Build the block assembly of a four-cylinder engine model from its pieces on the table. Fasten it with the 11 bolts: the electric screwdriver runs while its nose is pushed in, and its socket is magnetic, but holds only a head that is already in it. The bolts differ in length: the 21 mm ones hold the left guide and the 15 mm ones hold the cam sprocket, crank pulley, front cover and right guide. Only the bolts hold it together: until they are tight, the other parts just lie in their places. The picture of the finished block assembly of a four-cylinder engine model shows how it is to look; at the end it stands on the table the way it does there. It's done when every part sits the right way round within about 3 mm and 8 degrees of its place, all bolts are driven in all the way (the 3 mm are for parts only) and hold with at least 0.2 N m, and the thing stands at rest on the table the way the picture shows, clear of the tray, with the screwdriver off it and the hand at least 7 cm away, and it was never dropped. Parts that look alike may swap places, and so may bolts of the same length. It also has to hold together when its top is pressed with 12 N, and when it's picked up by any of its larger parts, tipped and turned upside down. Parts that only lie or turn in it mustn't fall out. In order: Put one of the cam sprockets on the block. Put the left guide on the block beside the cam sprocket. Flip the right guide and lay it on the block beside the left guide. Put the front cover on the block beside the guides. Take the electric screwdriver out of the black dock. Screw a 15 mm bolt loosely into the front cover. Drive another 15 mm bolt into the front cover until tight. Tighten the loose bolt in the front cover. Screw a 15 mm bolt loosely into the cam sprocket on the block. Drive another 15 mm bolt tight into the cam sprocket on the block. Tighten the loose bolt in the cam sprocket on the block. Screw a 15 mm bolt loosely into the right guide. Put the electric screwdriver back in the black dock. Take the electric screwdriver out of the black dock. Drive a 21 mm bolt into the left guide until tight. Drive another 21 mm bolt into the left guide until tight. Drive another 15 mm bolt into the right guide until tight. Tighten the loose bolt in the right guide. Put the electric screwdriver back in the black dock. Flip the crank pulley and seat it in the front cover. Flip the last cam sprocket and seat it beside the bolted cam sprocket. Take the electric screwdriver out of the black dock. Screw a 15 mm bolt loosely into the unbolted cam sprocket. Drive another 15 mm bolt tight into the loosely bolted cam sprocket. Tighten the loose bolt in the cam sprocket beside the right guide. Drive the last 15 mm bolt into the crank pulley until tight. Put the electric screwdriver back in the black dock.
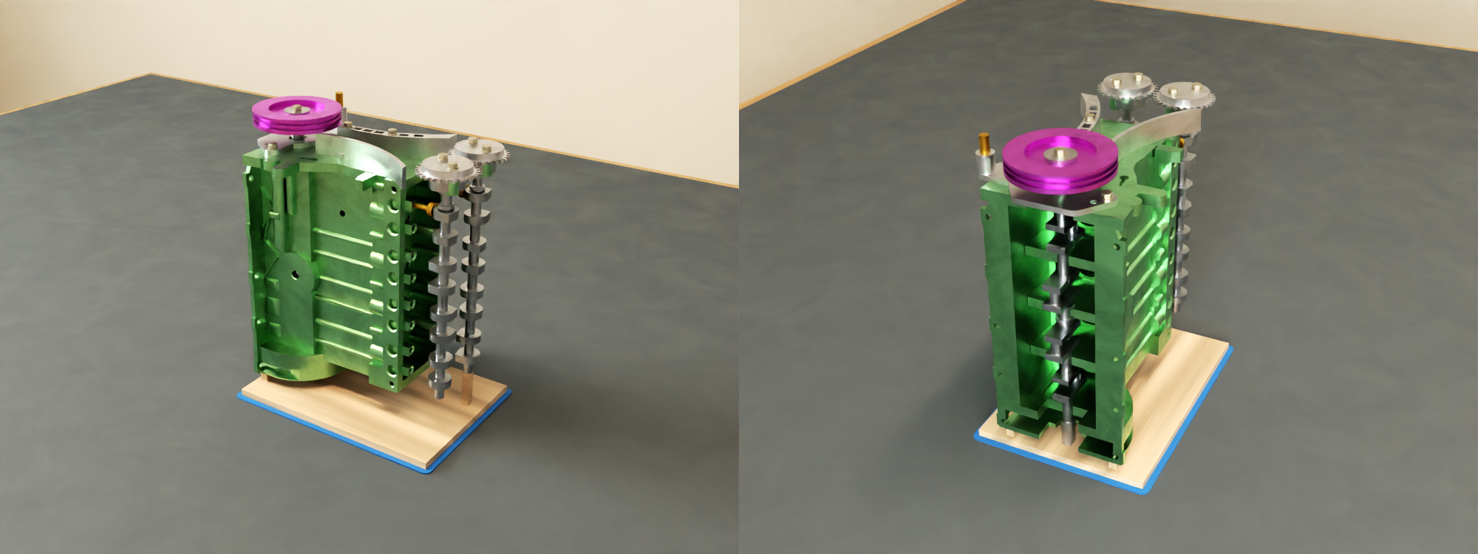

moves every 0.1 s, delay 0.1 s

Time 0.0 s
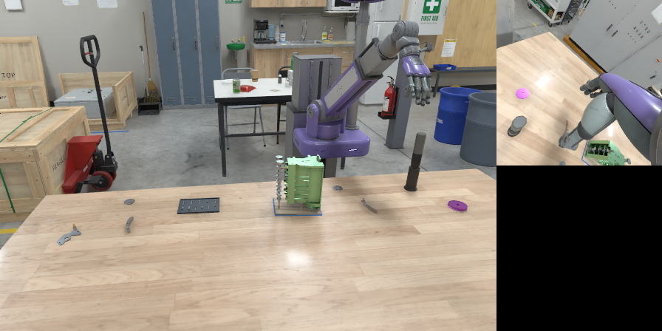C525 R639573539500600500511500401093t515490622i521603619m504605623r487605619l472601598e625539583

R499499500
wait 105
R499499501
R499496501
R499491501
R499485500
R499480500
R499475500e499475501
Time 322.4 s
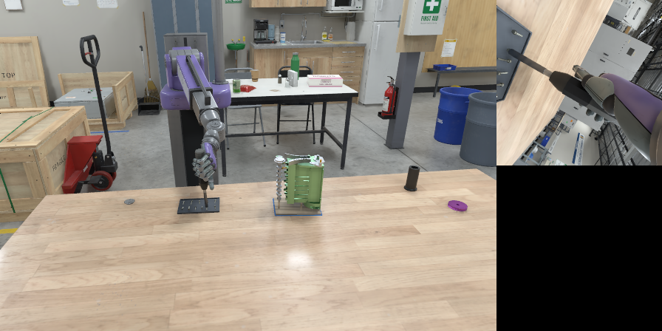C525 R450628507426532441565508424000t565596579i522548591m505539586r489536581l472543577e460598580

R503486508502513498500
R504490509503518498500
R504495509503520499500r500499496
R503496507503521500500
R503496506502521500500
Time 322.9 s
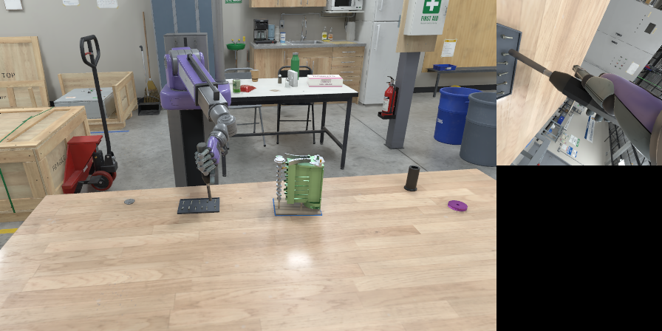C525 R451624511413535465541510409000t565596579i522548591m505539586r489535581l472543577e472594576

R503496506501521501500
R503496507499521501500
R503497507498520502500
R503500507498520502500
R502504506498517501500
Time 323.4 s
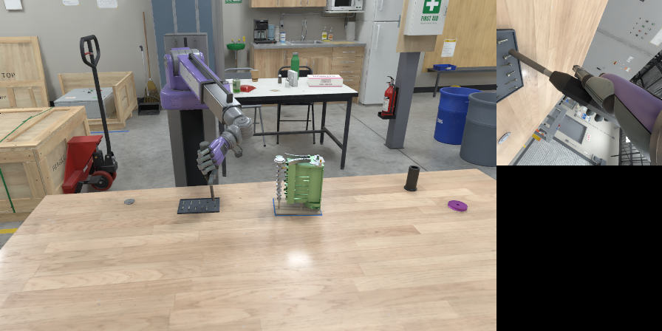C525 R452624515405532496508509401000t565596579i522548591m505539586r489535581l472543577e485595567

R501508503499511500500
R500508502500506500500
hold
hold
hold
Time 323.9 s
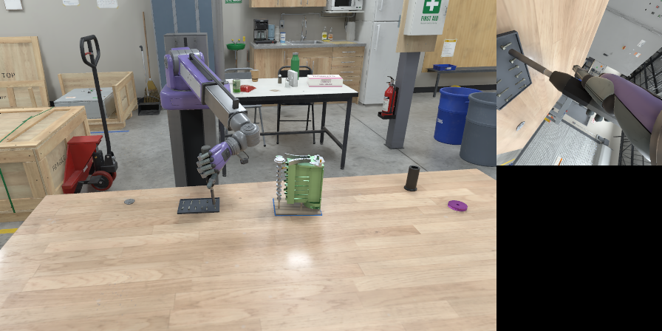C525 R453627517405531506497509400000t565596579i522548591m505539586r489535581l472543577e488599563

hold
hold
R499498501499500499500
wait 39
R499499501
R500500503
R501501504500500499500
R501501503
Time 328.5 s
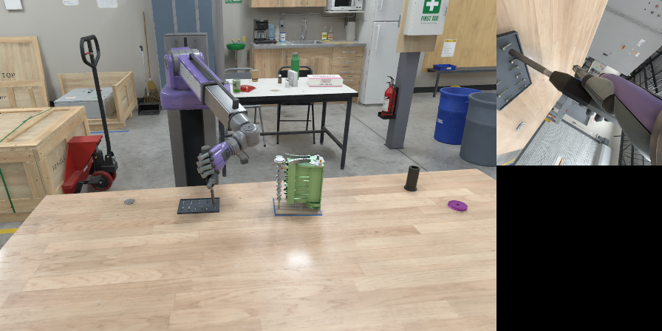C525 R453627517405532506497508400000t565596579i522548591m505539586r489535581l472543577e488599564

R500501501
R499502501
R499502501
R498502500
R498502500
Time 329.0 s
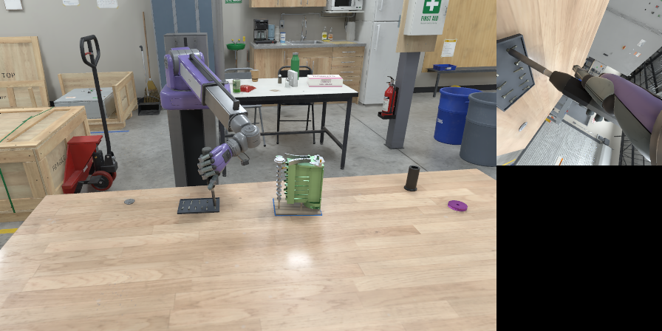C525 R453629518405532506497508400000t565596579i522548591m505539586r489535581l472543577e488601564

hold
hold
hold
hold
hold
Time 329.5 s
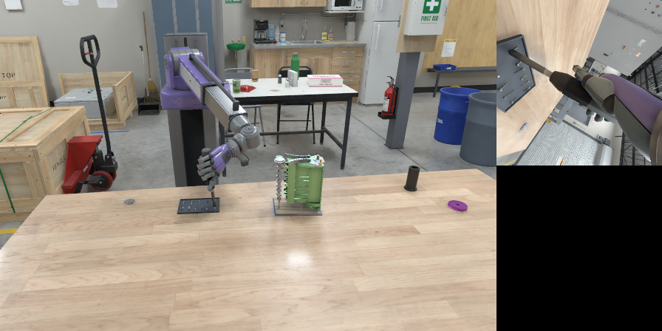C525 R453629517406532506497508400000t565596579i522548591m505539586r489535581l472543577e488601563

hold
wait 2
R499499498500496500500
R499498495500491500500
R499498493500487500500r500499496
R499499493500485499500
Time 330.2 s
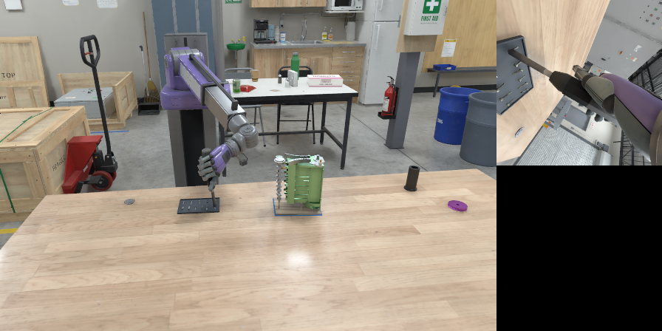C525 R453629515405532496507509401000t565596579i522548591m505539586r489535581l472543577e486601566

R500499493500484499500
R500498493499483500500
R500499493499482500500
R500499494499482499500
R501499494500483499500
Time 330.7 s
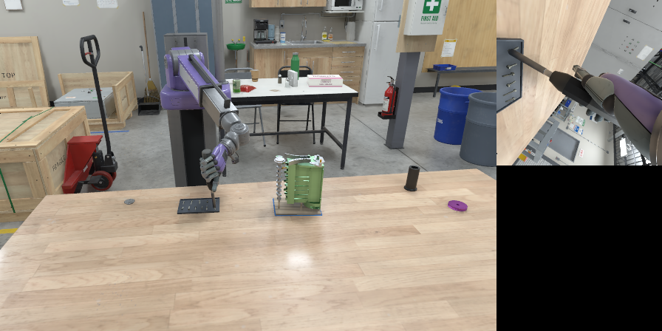C525 R454629510410532470535508407000t565596579i522548591m505538586r489535581l472543577e477600573

R501499494500483500500
R501499494500482500500
R501499494499482499500
R501499494499485499500
R501499494500487500500i500497496
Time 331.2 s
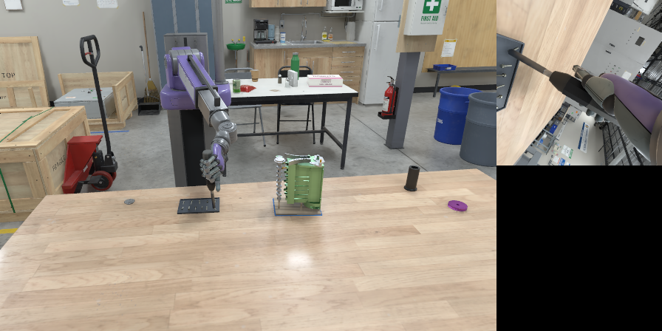C525 R456629506423532445560508420000t565596579i522548591m505538586r489535581l472543577e468600577

R500499495500491500500
R500499497
R500499498
R501499498m500498494
hold
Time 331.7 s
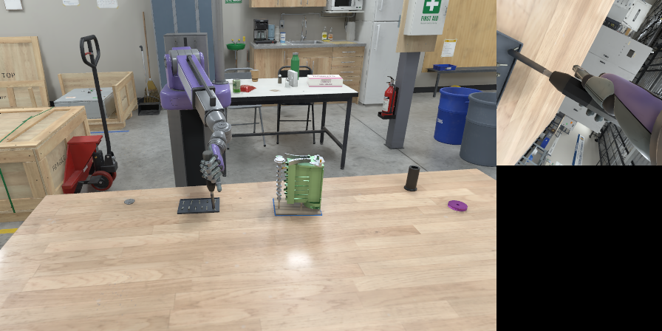C525 R457629504427532440566508425000t565596579i522547591m505538586r489535581l472543577e465600576

R500498499r500499496
R500498501
R500499502l500499498
R499499503
R499499502
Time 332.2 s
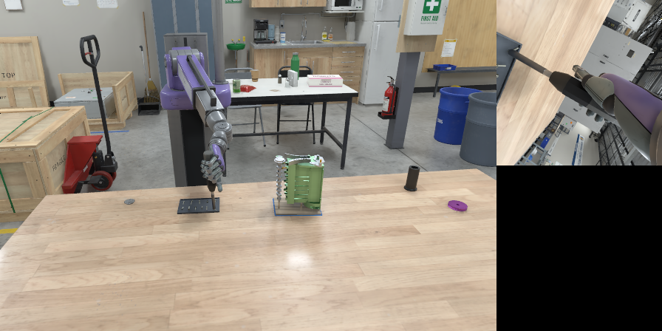C525 R457629504427532440566508425000t565596579i522547591m505538586r489535581l472542577e466600576

Rr500499496
hold
hold
hold
hold
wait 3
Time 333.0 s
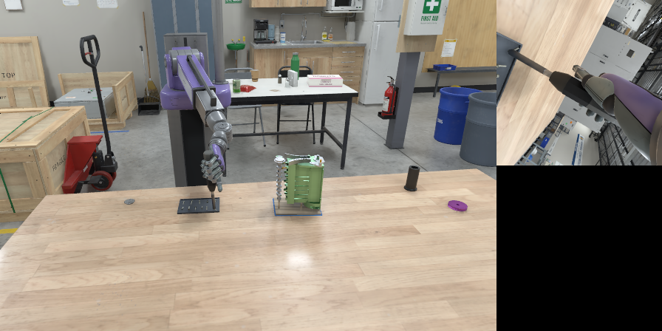C525 R457629504427532440566508425000t565596579i521547591m505538585r489535581l472542577e466600577

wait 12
R499494501500501499500
R499489502500502498500
R499487504501506495500
R499491507502511490500
R498496508502514488500
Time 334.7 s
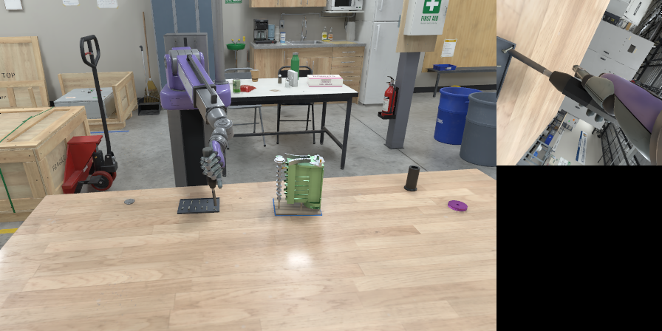C525 R457626505425538446560505420000t565596579i522547591m505538585r489535581l472542577e467596576

R497498507503516487500
R496499507504516488500
R495501507504516488500i500497496
R494503507504516488500
R494503507505516488500
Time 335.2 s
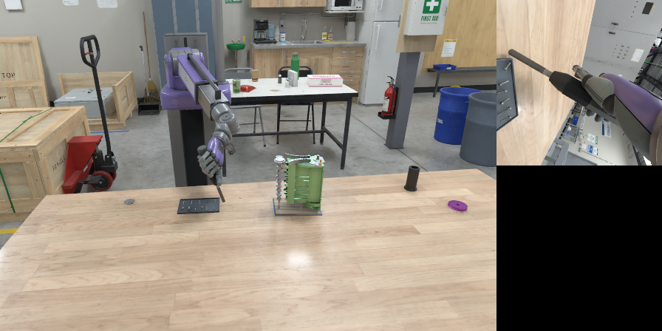C525 R455628509423556469537499407000t565596579i521547591m505538585r489535581l472542577e471591573

R494504508505517488500i500497495
R494504508506517489500
R493505508506516489500
R493505508506516489500
R492505508506516489500
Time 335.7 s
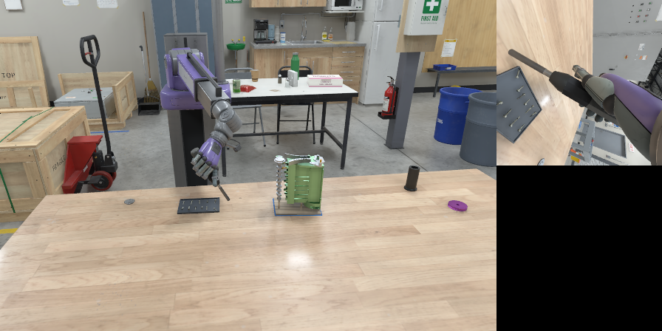C525 R452632514430572496510504401000t565596579i521547591m505538585r489535581l472542576e472588566

R492504509506516489500
R492505510506516489500
R492505511506517489500
R491506511506517489500
R490507512506516489500
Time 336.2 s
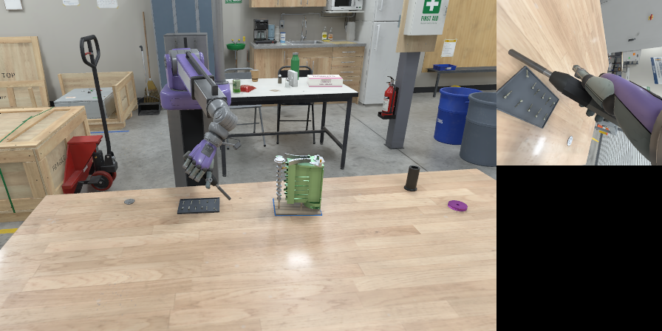C525 R449637520447582522483515403000t565596579i521547591m505538585r489535581l472542576e468585560

R489507513506516490500
R488506514506517490500
R489506515506517489500
R490507515505517489500
R489508515505517490500
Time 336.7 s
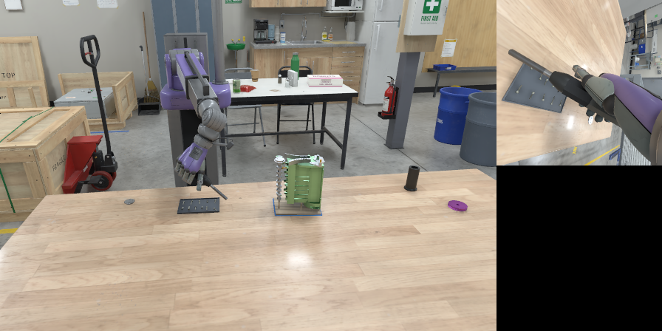C525 R445642528471586542460529413000t565596579i521547591m505538585r489535581l472542576e460584556

R488509516505517490500
R488510517505517490500
R488510517504517490500
R488510516504517490500
R488511517504516489500
